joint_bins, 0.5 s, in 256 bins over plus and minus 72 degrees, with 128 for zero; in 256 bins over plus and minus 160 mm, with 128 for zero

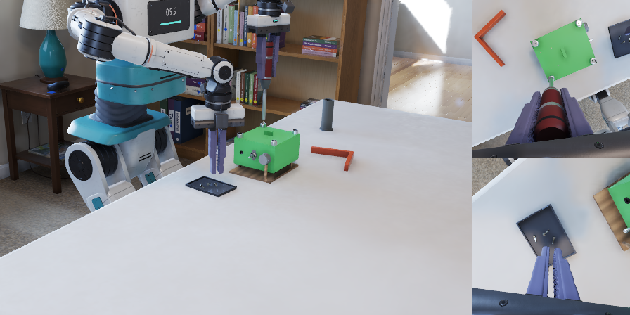R joints 92 44 -108 104 -93 73 -76, 446 -203 60, 0 1 -100, 69 72 0, 8. L joints 116 24 -102 97 -66 87 -127, 432 76 263, 0 0 -100, -30 -96 0, 34. Torso joints 339. Camera 1226 -1449 615, -47 81 -34, 86 51 3

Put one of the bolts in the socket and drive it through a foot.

128 128 128 128 128 128 128 18 128 128 128 128 128 128 128 0 128
